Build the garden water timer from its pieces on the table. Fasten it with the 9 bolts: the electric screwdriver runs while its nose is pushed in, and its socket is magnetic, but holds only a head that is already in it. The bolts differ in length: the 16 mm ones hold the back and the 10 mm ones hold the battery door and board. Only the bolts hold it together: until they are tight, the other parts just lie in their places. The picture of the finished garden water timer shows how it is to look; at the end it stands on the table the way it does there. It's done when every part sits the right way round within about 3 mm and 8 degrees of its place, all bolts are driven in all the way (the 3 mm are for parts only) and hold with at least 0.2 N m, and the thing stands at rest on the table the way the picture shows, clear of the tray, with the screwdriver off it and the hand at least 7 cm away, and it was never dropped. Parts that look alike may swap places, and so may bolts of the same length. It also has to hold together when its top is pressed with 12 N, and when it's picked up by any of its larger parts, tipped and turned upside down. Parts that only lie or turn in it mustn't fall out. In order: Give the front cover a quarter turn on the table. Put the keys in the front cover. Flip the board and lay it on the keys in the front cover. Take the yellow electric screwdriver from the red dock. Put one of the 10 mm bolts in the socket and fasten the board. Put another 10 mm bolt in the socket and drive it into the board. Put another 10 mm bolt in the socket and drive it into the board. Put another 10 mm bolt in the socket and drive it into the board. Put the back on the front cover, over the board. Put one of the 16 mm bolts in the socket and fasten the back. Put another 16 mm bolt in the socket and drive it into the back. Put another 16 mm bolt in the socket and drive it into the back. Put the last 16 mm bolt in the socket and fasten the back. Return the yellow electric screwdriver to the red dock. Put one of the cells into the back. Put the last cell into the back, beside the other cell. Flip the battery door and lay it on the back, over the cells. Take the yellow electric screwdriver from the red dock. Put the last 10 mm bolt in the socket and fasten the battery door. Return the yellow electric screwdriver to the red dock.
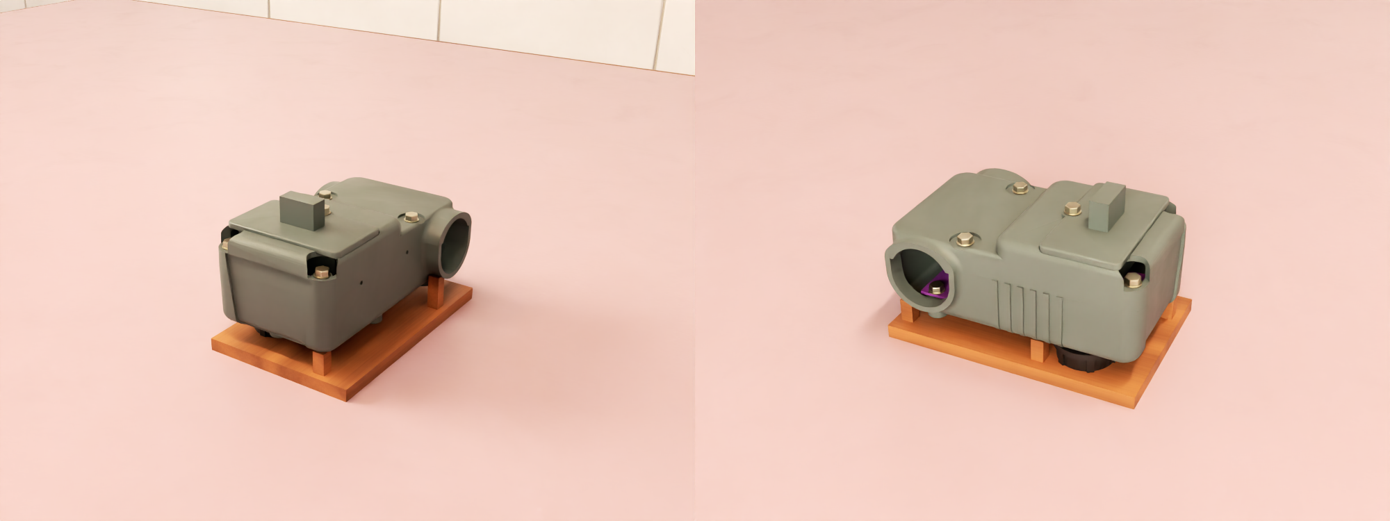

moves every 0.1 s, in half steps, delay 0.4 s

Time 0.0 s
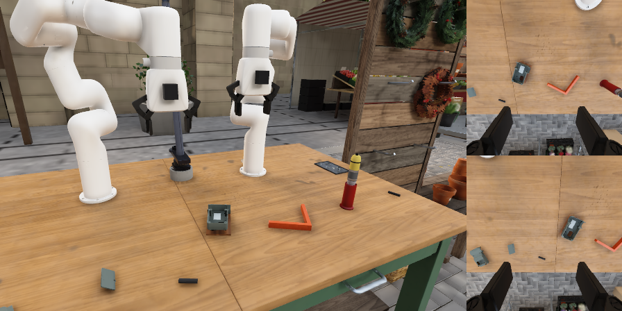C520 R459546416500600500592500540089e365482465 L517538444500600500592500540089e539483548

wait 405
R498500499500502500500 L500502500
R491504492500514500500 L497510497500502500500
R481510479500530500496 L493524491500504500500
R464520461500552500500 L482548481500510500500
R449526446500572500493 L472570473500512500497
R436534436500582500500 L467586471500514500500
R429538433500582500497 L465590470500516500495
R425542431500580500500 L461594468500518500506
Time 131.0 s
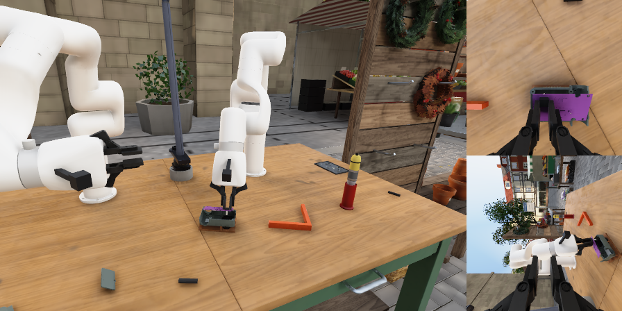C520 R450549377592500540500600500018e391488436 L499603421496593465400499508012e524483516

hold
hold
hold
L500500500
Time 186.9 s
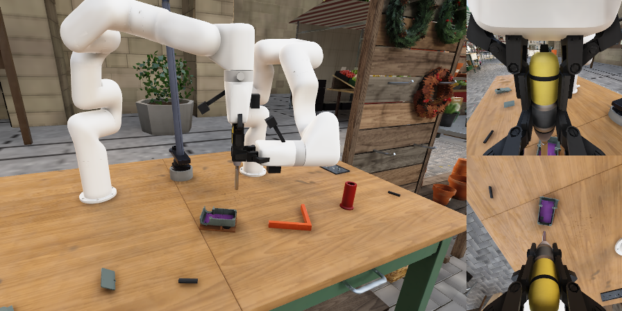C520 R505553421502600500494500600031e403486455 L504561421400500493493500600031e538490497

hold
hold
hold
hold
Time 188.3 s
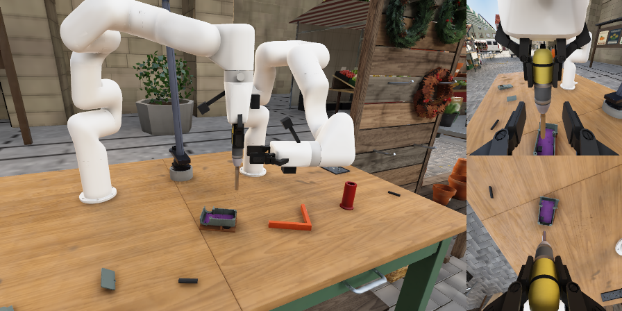C520 R505553421502600500494500600031e403486455 L518563423400502494494499600057e542492495

R506500501500472500500 L571526578524494458500
R513502501499452502500 L573526579528490460497
R518504499499434502500 L574526577530488460494
R522502500500420500500 L577528580532484461500
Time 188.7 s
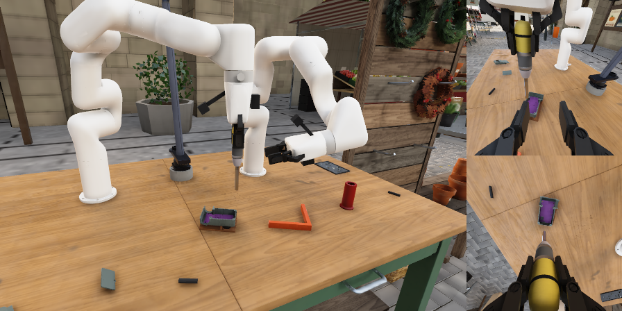C520 R505553421502600500492500600031e403486455 L533568437404528493490490599046e542487505

R520504498500418500500 L573530579531480463500
R521504502500416500500 L576532582533474464497
R521508502499416502500 L578532583534472467494
R520506500499420502500 L576530582533468468500
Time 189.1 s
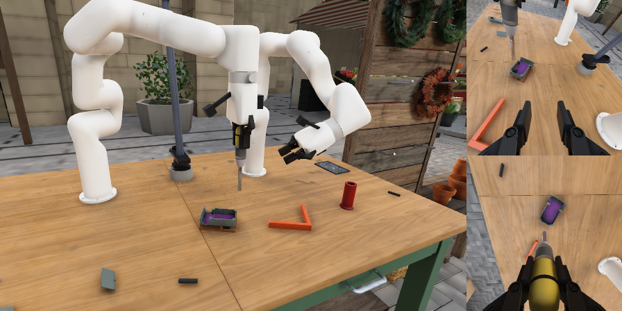C520 R508554421501600500454500589031e406487454 L549574454417555494477474594039e539483519

R517504501500424500500 L572532581535464469500
R515500500501442498500 L572530581534460471497
R510500498500462500500 L572528581533456473494
R504502500500480500500 L576526582531450472500
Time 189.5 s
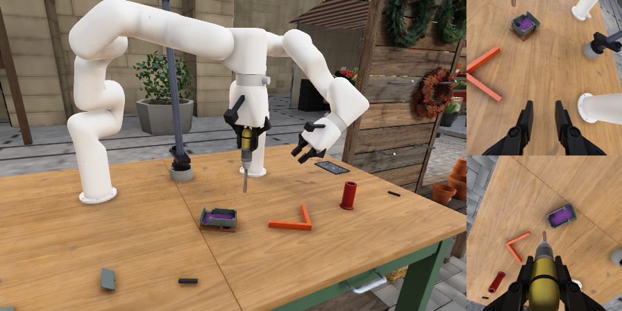C520 R513555421500600501411500546031e410490452 L565580471433574495452462579033e536481532

L571524578531448474500
L569526579529442478497
L562528579528440479494
L566528580526436479500
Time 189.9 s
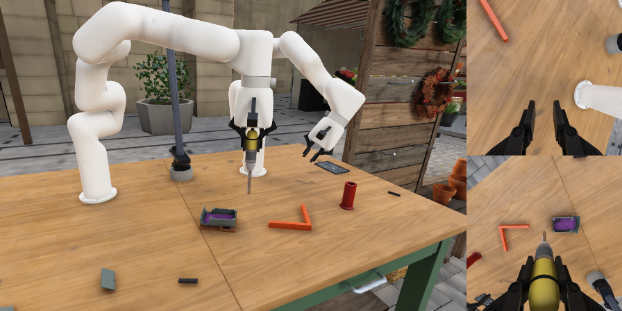C520 R515556421499600501400499509031e413492449 L581586489450587496423458549027e532481540

L571524578526432480500
L574524577522428483497
L574528577522424483494
L571530578521420485500
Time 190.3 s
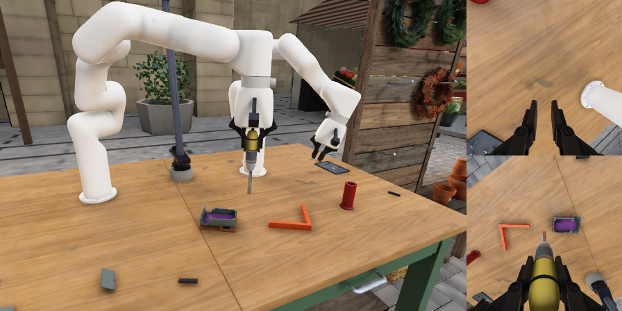C520 R515556421500600501400500508031e413492449 L595592506466594498406466502021e529482542

L574530577519416486500
L574530577516414487497
L569530573515414489495
L566530574515414491500
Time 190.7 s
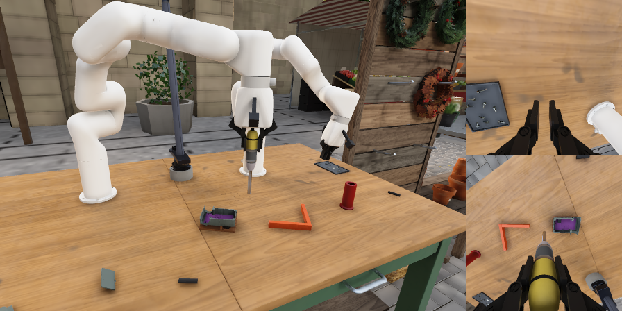C520 R515556421500600501400500508031e412492449 L610598523478597499416480449015e533481538

L564526569512418492500
L550520552509438493500
L535514535506458496500
L519508517503478497500
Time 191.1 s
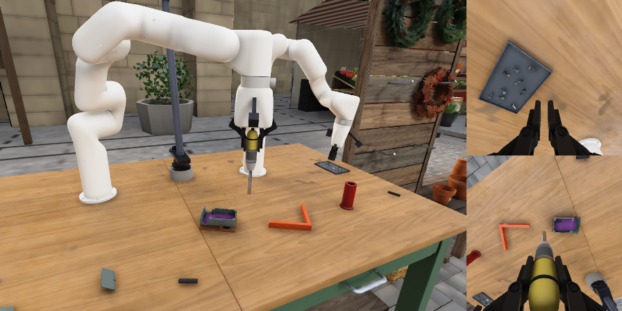C520 R515556421500600501400500508031e412492450 L625604539486599499463494407010e545483531

hold
hold
hold
hold
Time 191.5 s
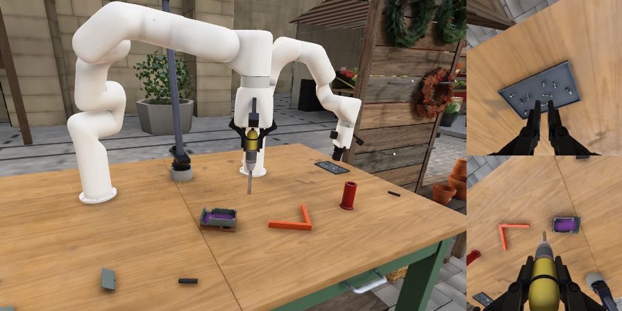C520 R515556421500600501400500508031e412492449 L634608549489599500503500400010e556487525

hold
hold
hold
hold
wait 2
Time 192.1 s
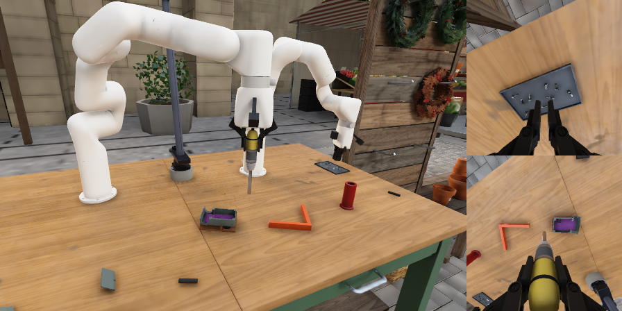C520 R515556421500600501400500508031e413492449 L634608550490599500504500400010e557487524

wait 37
L501508498502500510500
L502518496504498521500e547528466
L501524494504498526500
L501518498504498521500
L501514498504500517500
R500498500 L501514498504500517500
L500514500503500514500
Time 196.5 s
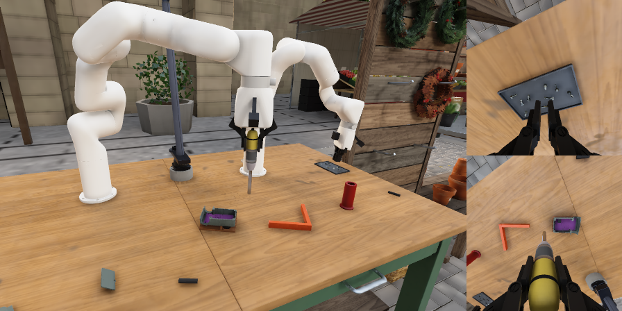C520 R515556421500600501400500508031e412492450 L634610549480598502505503400010e564491519

L500514500502500510500
L501512498502500505500
L502510501
L502506501
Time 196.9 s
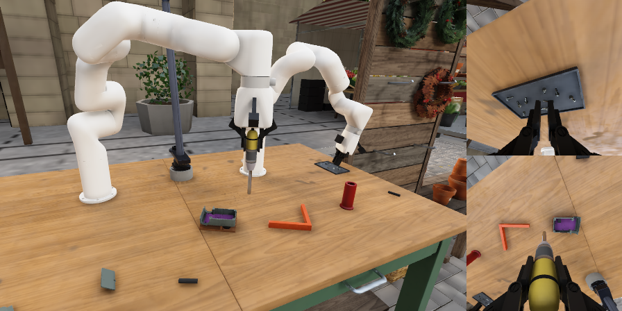C520 R515556421500600501400500508031e412492450 L635613549469595504505506400010e570495517

hold
L501500498
L500500500500500500497
hold
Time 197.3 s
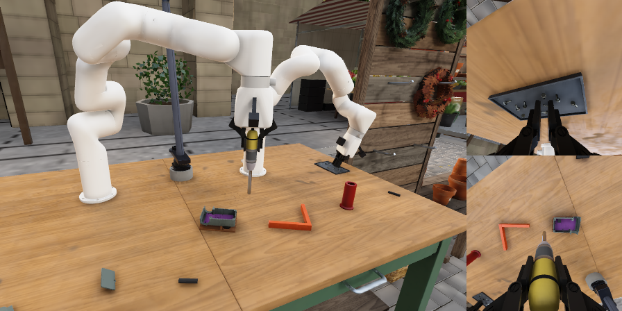C520 R515556421500600501400500508031e412492450 L635616549464593505505507400010e574499515

hold
L500500500
hold
hold
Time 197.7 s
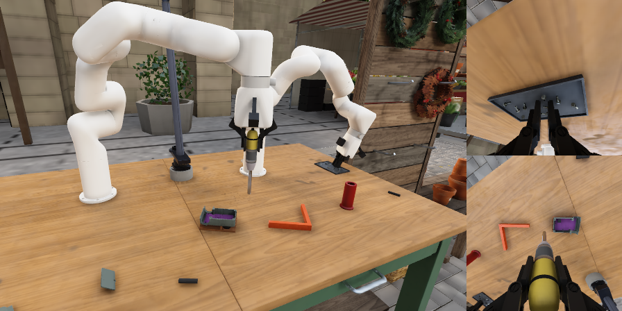C520 R515556421500600501400500508031e412492449 L635616549464593505505507400009e574499515

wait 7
L504502500500500496500
L509504499499500491500
L509504499500500485500
L504504500502500481500
L502502501501500483500
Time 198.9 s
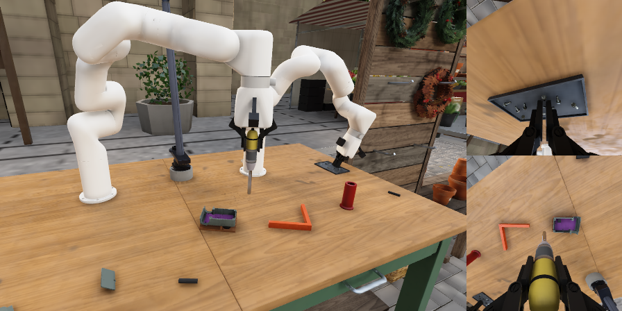C520 R515556421500600501400500508031e412492449 L635616549464593505505507400005e574499515

L500502500502500486500
L498502499501500487500
L496502498501500487500
L497502501501500487500
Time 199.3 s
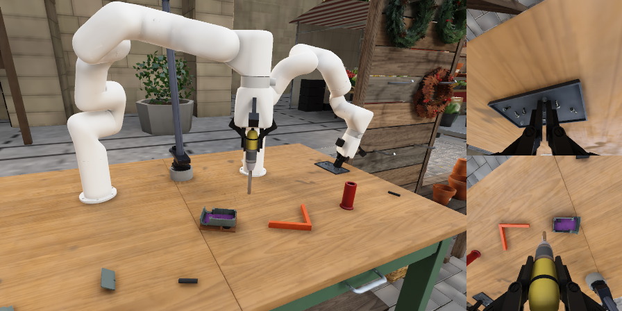C520 R515556421500600501400500508031e413492449 L636617548473596505506507400005e571496516

L498502499501500487500
L499500502501500487500
L498500499501500487500
L501500498501500487500
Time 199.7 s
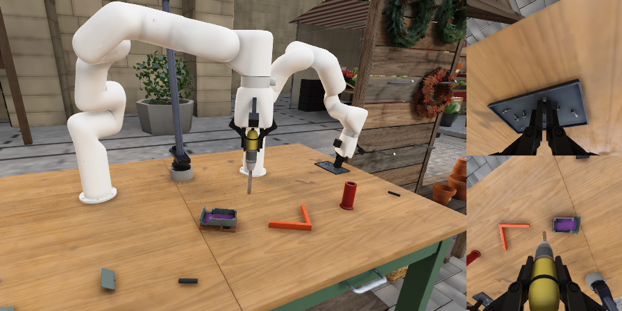C520 R515556421500600501400500508031e413492449 L636617549482598506506507400005e567493517

L500502500501500487500
L502502501
L502504501
L504504500
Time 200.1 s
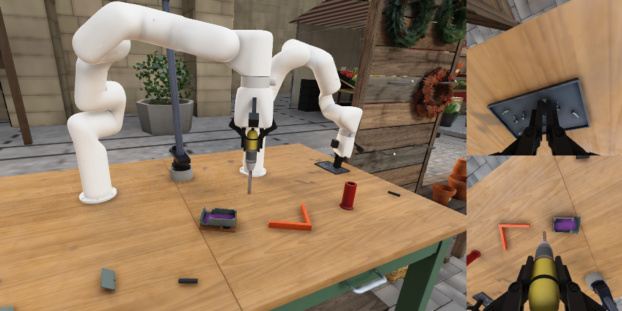C520 R515556421500600501400500508031e413492449 L636618549492599507507507400005e563491518

L501504503
hold
hold
L500504500500500500500
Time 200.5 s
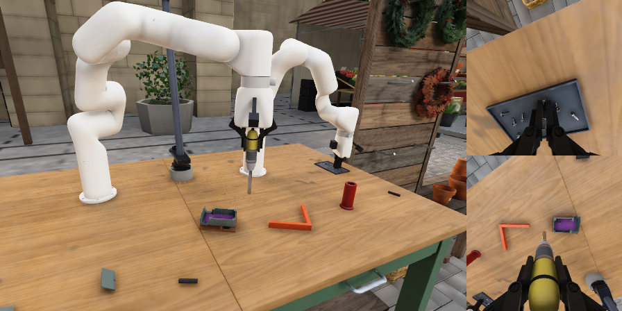C520 R515556421500600501400500508031e412492449 L636618548497600507507507401005e562490519

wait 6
L500504500500500500495
hold
hold
hold
hold
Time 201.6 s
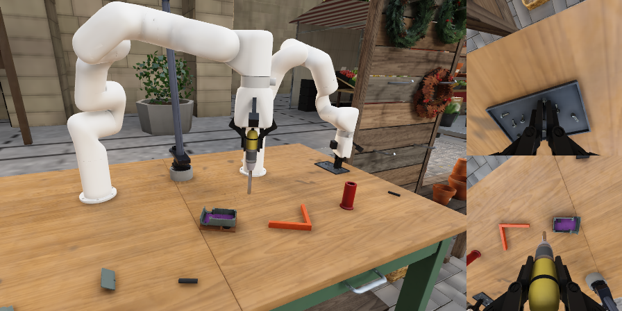C520 R515556421500600501400500508031e412492449 L636618548498600507507507401004e562490519

hold
hold
hold
hold
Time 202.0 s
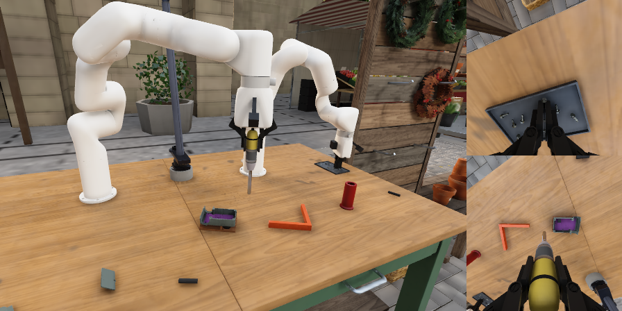C520 R515556421500600501400500508031e412492449 L637618548498600506507507400002e562490519

hold
hold
hold
hold
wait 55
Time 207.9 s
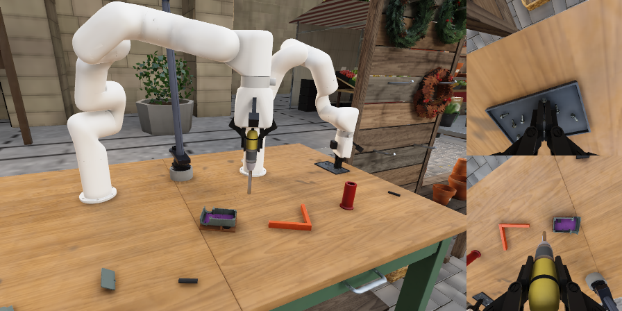C520 R515556421500600501400500508031e412492449 L637618548498600507507507400002e562490519

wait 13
L497502501
R502498501 L497488501
R503496499500504500500 L496472498502504501500
L488458486499520502500
L474458469499540506500
L460472455499562508500
L452486438497578512500
L446496434496584514500
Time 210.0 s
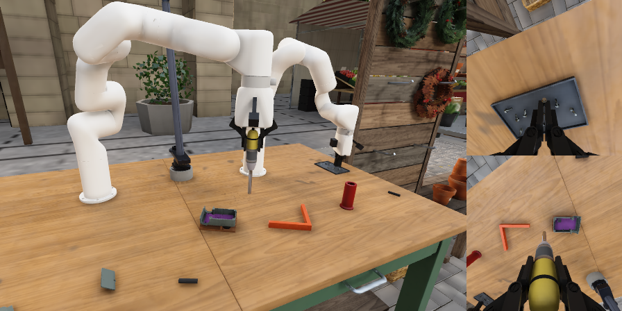C520 R516556421500600501400500510031e413492449 L636614548498600507504507400002e560489520

L446494427496586516500
L442496426493584517500
L439496424492586518500
L436494425491584520500
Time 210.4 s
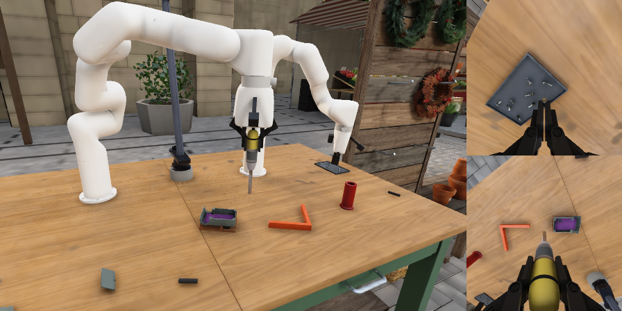C520 R516556421500600501400500510031e413492449 L627609538495600507457504410002e549484526

L434492420489582521500
L432492419486580522500
L433494417485578524500
L430490414483574525500
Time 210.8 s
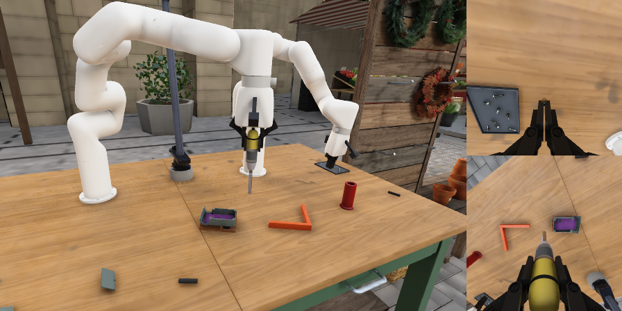C520 R516556421500600501400500510031e413492449 L615608522488599508412493453002e541482531

L429488418482568527500
L427488415479566528500
L429494416479562530500
L429496418478556532500
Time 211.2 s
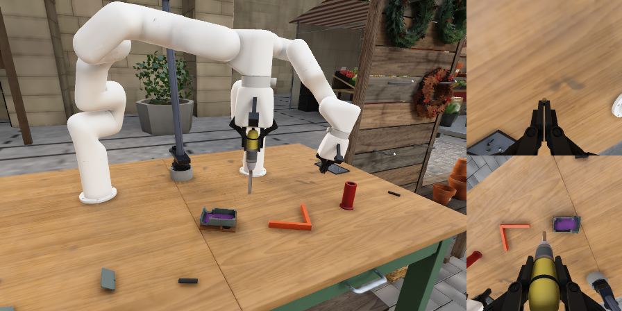C520 R516556421500600501400500510031e413492449 L600607504477597509404476512002e538481532

L431496416476552531500
L433496417475548533500
L432496415474544535500
L432494415474538535500
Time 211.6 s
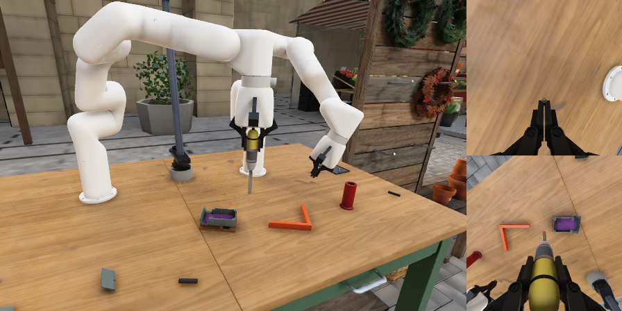C520 R516556421500600501400500510031e413492449 L585605486462592510428464559002e538482528

L430492414474534537500
L430490418475530537500
L429488416475526539500
L428488413476522542500
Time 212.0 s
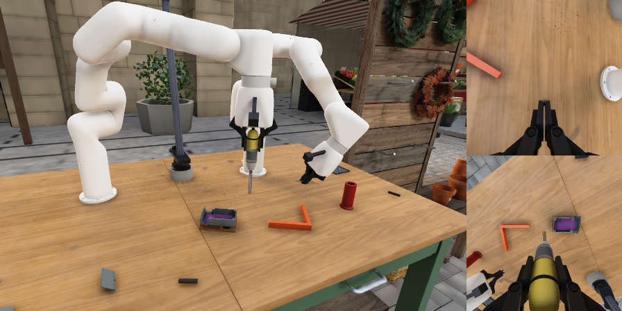C520 R516556421500600501400500510031e413492449 L570604468444582510463464586002e541484517

L430490414478516543500e523542430
L432488415479512543500
L436488416479508543500
L436490414481506544500
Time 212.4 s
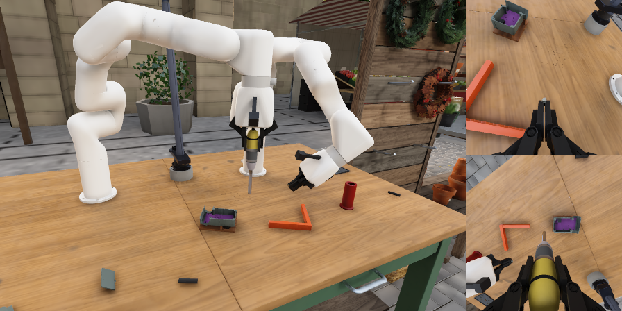C520 R516556421500600501400500510031e413492449 L555601451427567511492475597002e545488504

L436494416486504544500
L439496433491500535500
L443502454495498526500
L450504474496496514500
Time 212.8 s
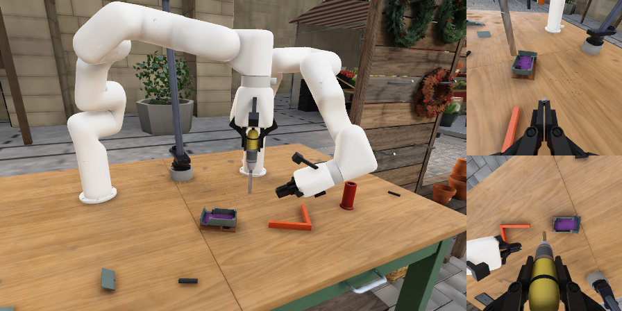C520 R516556421500600501400500510031e413492449 L540598433411544511508491599002e550497491

L455506488499496508500
L462506497
L466508503
L481504503
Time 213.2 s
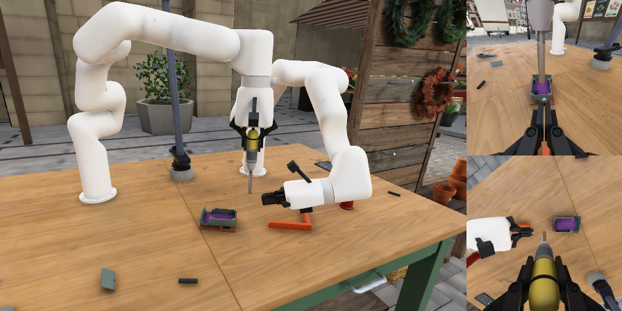C520 R516556421500600501400500510031e413492449 L527598420403523511511499599002e555508481

hold
hold
hold
L500500500
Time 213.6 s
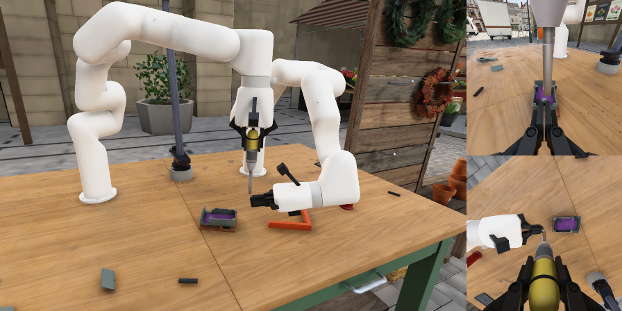C520 R516556421500600501400500510031e413492449 L519599420403520509510500600002e553508480

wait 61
R502504496
R503508493
R501510494
R500506496500502500500
R501504498500512500500
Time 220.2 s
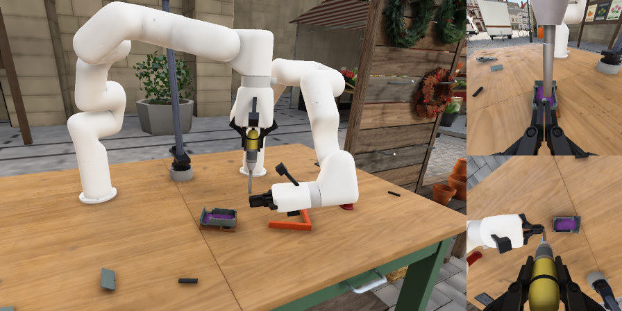C520 R516556421500600501400500510031e413492449 L519599420403521509509500600002e553508480

R502502496500524500500
R502500501498532499500
R502500505498532499500
R498500504498532499500
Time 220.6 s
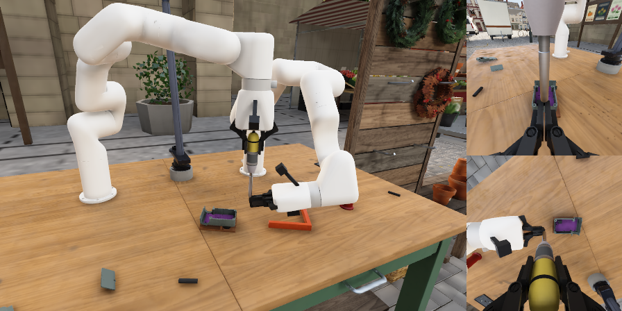C520 R516557420500600501401500510031e413492449 L519599420403521509509500600002e553508480

R494502498500532500500
R498502495500532500500
R503502497500532500500
R504500502499534502500
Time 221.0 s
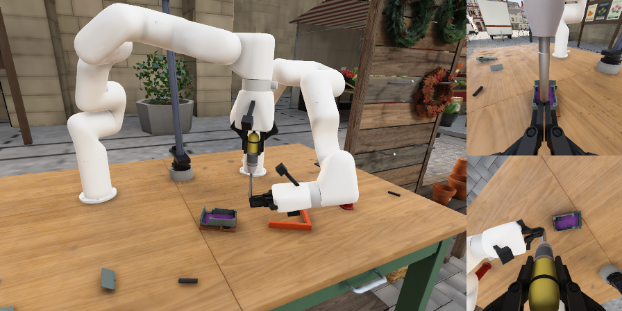C520 R516558420500600500405499531031e414493449 L519599420403521509509500600002e553508480

R498500504498534499500
R496500498498532499500
R498500495500528500500
R501502494500506500500
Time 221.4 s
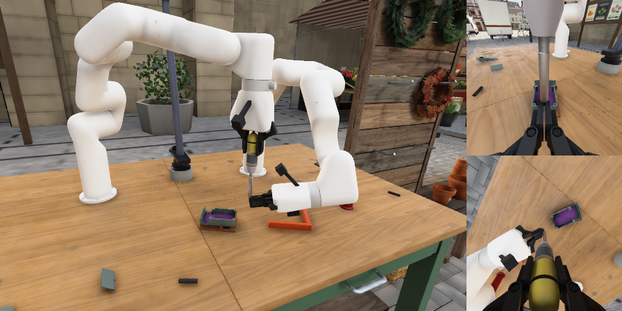C520 R516558420500600501415499552031e414493450 L519599420403521509509500600002e553508480

R501502498500478500500
R501502503497464501500
R501502503498460499500
R499502502498460499500
